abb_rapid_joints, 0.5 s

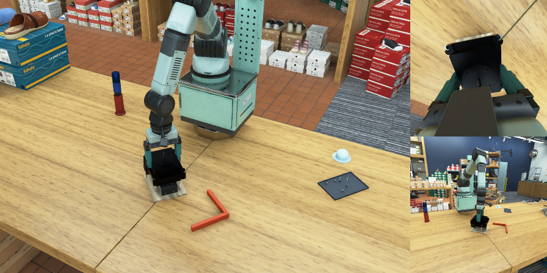R joints -19 43 -16 118 28 23 111, 415 12 115, 0 0 -100, -76 65 0, 90. Camera 1320 670 973, -72 -40 -57, -48 88 0
MoveAbsJ [-18.6,42.7,-15.7,118.3,28.4,22.6,110.8], vmax, fine, tool0;
g_MoveTo 89.9;

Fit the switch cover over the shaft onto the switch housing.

MoveAbsJ [-18.7,42.8,-15.7,118.1,28.3,22.7,110.8], vmax, fine, tool0;
g_MoveTo 94.0;
